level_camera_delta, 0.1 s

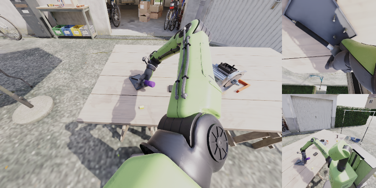R -34 425 432, -73 0 -68, 18 97 -19, 0, tips 10 57 120, 19 43 118, 6 46 74, -10 35 63. Base. Head -48 50. Camera 486, 0 77 64, 100 0 0

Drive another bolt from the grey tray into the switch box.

R500500500500500500500t510526485i502491495m500499497r500501497 B500500500 E500500
